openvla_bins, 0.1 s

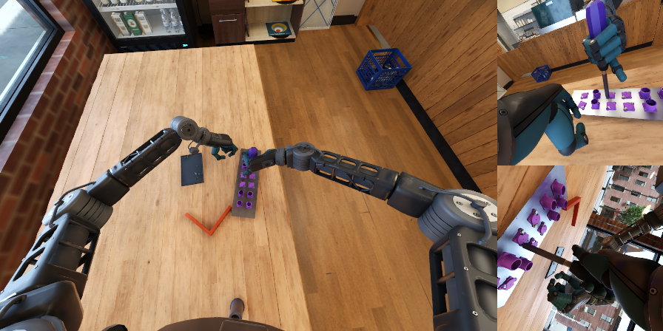R -23 -49 644, -68 -50 55, -70 65 -28, 0, tips 66 95 79, 21 30 72, 5 27 64, -12 29 63. L -91 -34 724, 10 61 78, -91 38 -18, 3, tips 17 -34 107, 18 -60 108, 7 -43 74, -10 -40 66. Base. Head 7 66. Camera 704, 0 -41 -91

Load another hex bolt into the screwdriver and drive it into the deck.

127 127 129 128 128 128 0 128 128 128 128 128 128 128 128 128 128 128 128 128 128 128 128 128 128 8 128 128 128 128 128 128 128 128 128 128 128 128 128 128 128 128 128
